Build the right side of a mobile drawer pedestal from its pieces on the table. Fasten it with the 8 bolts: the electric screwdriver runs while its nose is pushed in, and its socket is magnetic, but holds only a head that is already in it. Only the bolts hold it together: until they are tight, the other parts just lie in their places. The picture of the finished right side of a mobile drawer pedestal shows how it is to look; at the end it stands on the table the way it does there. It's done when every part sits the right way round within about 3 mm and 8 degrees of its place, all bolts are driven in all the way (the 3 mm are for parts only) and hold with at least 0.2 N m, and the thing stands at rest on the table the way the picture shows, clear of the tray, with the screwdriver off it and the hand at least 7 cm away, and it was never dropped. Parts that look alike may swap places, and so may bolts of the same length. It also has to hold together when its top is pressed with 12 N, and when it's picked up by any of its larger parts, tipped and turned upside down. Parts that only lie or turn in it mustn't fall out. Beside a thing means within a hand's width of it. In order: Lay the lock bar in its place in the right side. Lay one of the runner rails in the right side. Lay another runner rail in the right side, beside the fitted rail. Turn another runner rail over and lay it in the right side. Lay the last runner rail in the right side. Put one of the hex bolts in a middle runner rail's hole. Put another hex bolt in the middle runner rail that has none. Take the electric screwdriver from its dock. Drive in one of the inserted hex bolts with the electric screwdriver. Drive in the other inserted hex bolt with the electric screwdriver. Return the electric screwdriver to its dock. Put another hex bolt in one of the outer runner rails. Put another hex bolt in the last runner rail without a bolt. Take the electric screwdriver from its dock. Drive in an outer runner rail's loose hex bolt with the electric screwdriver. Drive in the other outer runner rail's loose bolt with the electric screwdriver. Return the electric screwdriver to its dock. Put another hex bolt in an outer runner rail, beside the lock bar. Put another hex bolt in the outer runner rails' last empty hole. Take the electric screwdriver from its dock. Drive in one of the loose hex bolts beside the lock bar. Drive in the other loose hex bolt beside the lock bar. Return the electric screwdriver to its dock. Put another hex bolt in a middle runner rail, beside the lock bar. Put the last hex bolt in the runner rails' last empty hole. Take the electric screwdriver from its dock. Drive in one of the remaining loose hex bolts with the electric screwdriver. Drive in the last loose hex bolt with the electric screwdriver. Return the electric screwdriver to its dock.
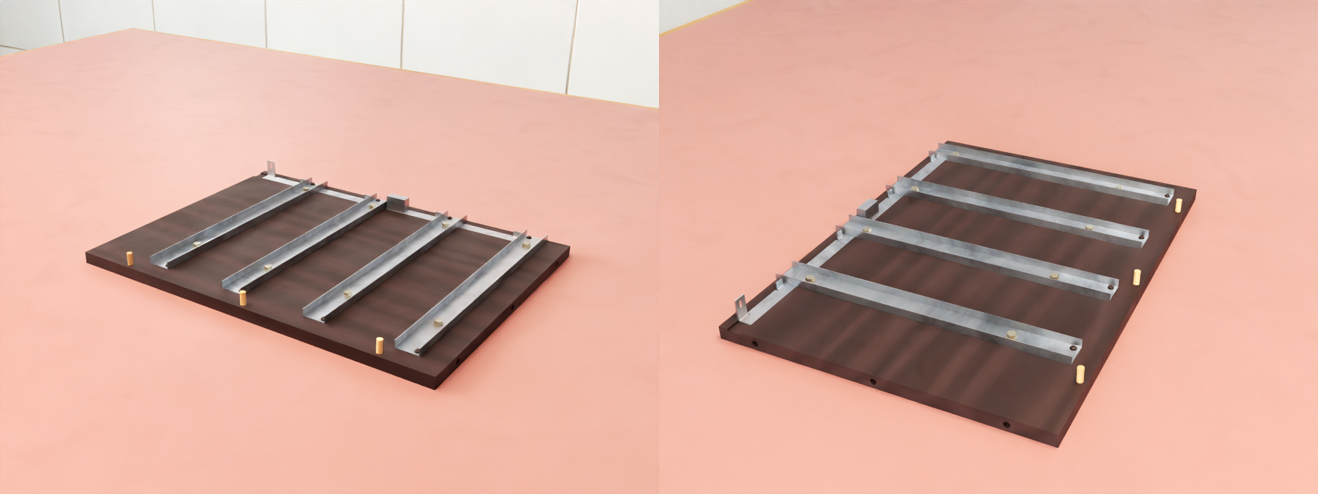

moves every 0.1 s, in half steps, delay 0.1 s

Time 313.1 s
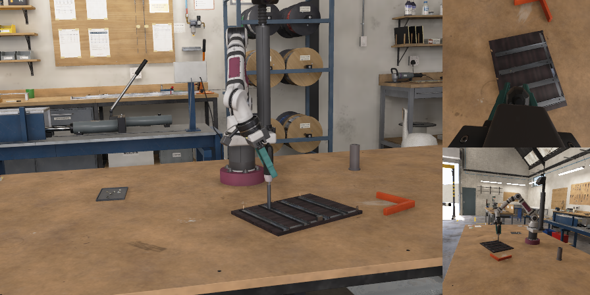C511 R536588589542590511522501403027

hold
R500506500
hold
R500506500
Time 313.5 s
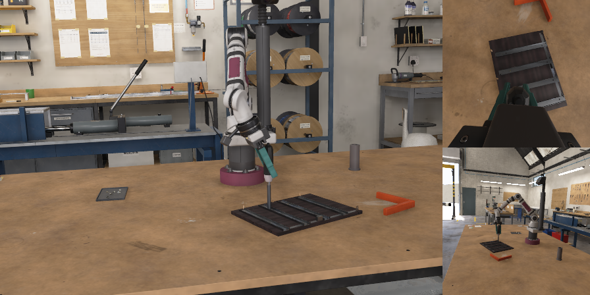C511 R536588589542590511522501403027

hold
R500506500
hold
R500508500
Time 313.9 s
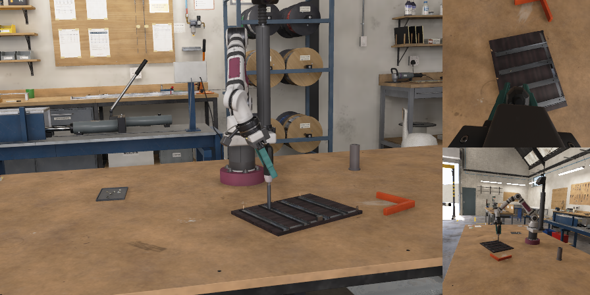C511 R536588589542590511523501403027

hold
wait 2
R500508500
hold
R500508500
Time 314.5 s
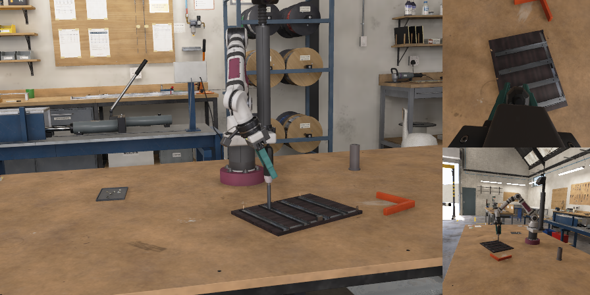C511 R536588589542590511522501403027

hold
hold
hold
hold
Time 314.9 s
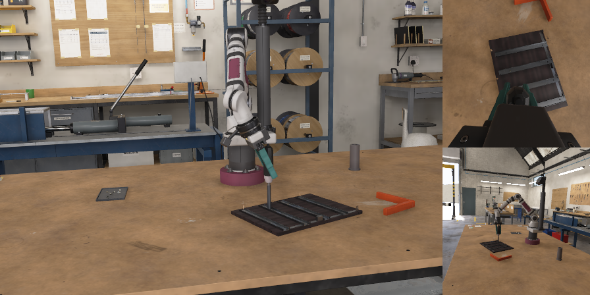C511 R536588589542590511522501403027

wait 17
R500506500499498502500
R500500500499494502500
R499498502
R499498502498498499500
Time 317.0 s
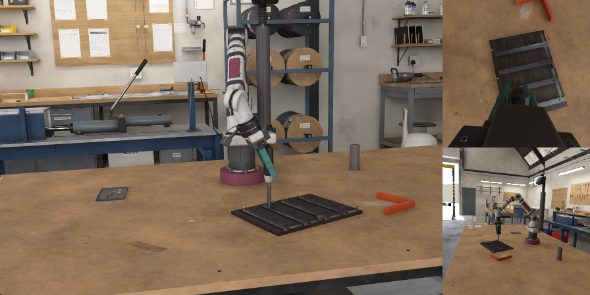C511 R536588589541590512525502403027

hold
R500500500
R500498500
hold
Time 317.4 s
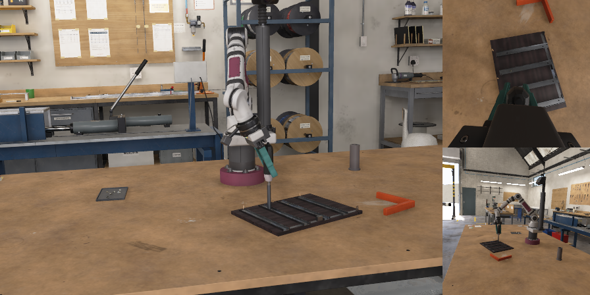C511 R536587590541590511525501403027

R500496500
hold
R500494500
hold
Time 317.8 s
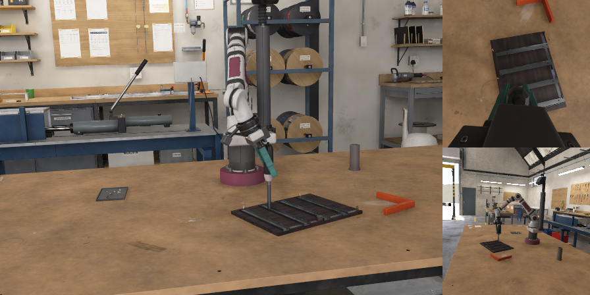C511 R536587590541590511525501403027

R501494498
R500494500
hold
hold
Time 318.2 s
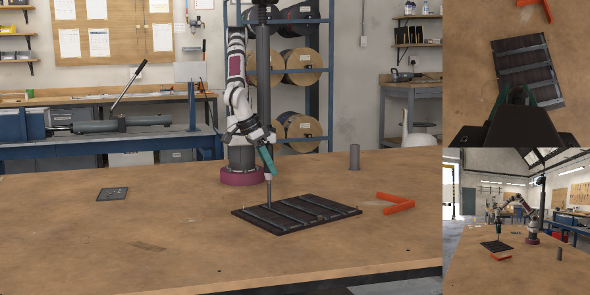C511 R536586590541590511525501403027

R498498499
hold
R500498500
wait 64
R502486501500498500500
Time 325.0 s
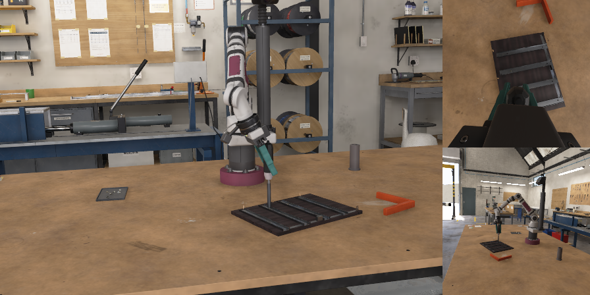C511 R536586590541590511525501403027

R506470500
R529464509499494502500
R555468518499488504500
R571472526499484504500
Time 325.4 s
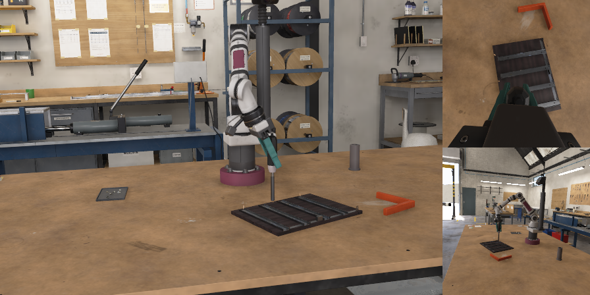C511 R542579592539591513530501405027

R578474531497482501500
R579476534497480501500
R576478537500480500500
R575478540500482500500
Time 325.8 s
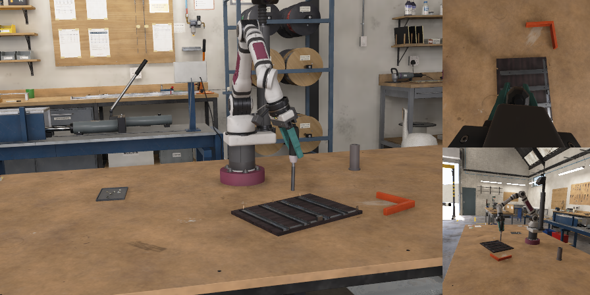C511 R557575598535592516542500409027

R576478543499482502500
R575478545499480502500
R572480548500480500500
R569480551500482500500
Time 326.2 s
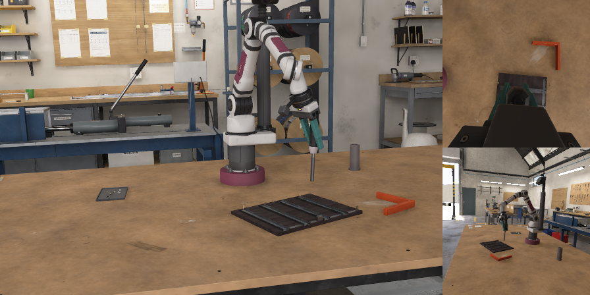C511 R573570608530593520554500416027

R568482553500482500500
R567482555500480500500
R566482559501480498500
R562484562501482498500
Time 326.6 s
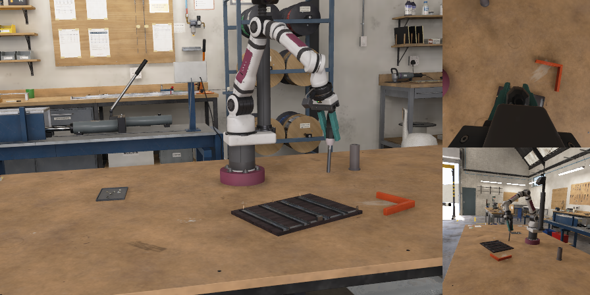C511 R589566623526594523567500426027

R562484563502482501500
R561484565502480501500
R558486568503480499500
R555488571503482499500
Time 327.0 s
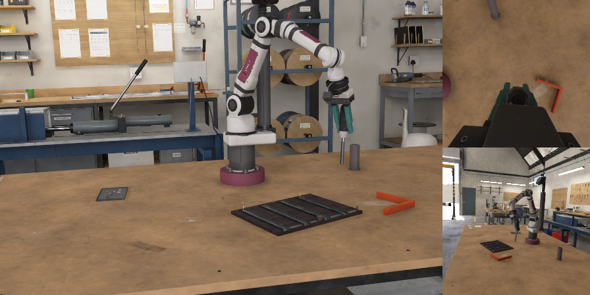C511 R601564635522594527576501435027

R554488573503482499500
R551488575503480499500
R550488578503480499500
R547490581503482497500
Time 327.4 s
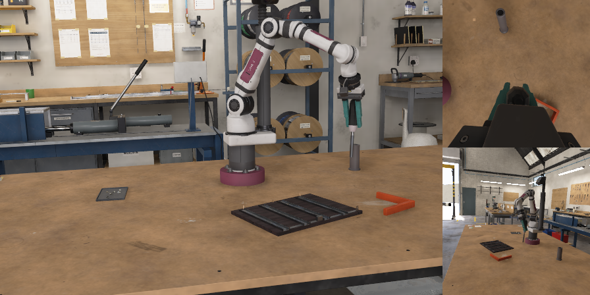C511 R612561652517594530585502447027

R543490584503482497500
R540490587504480500500
R538492589504480500500
R536494592505482498500
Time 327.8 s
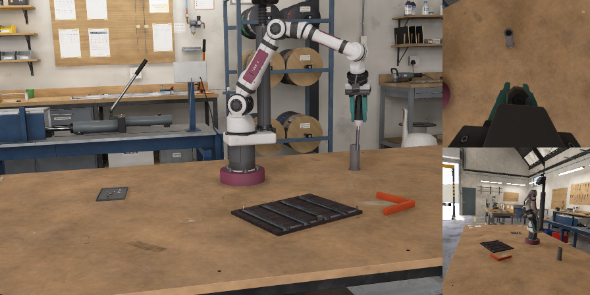C511 R621559674512593534592502461027

R533494595505482498500
R530494598505480498500
R525494599505482498500
R522496602505482498500
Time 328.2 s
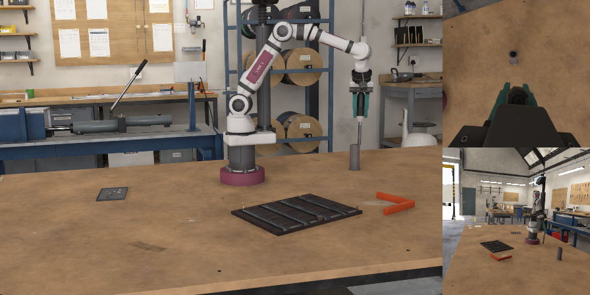C511 R627558695508592538597502475027

R519496603505480498500
R514498606505482498500
R509498603506482496500
R505506579505486498500
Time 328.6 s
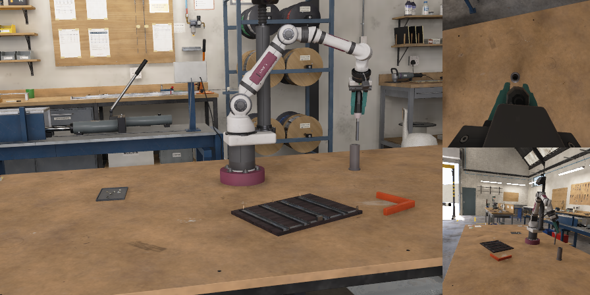C511 R630558715504591540599502487027

R503514544
R501512520503498499500
hold
R500500500
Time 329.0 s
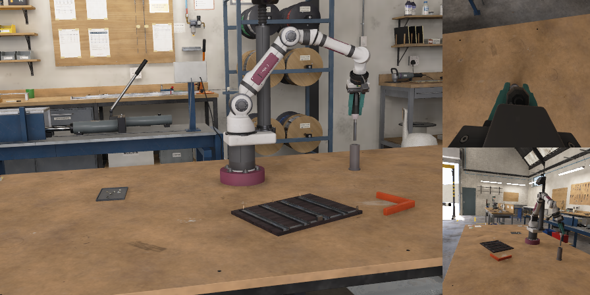C511 R630560724503591542600501492027

hold
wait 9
R500502500
R500506500
R500516500
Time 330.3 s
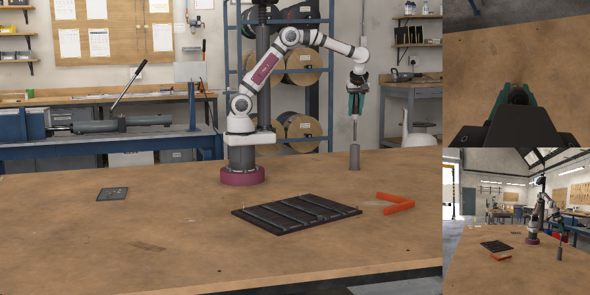C511 R630561724503591542600501492027

R500528500
R500538500
R500544500
R500552500
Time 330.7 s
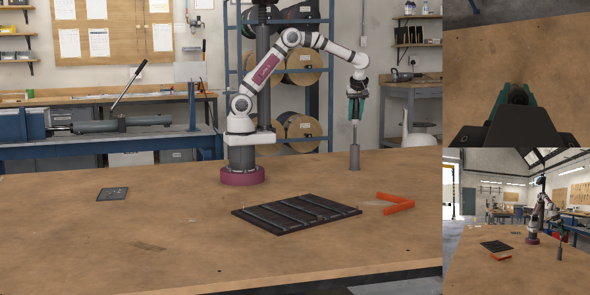C511 R630568724502591542600501492027

R500558500
R500560500
R501554498
R499546497
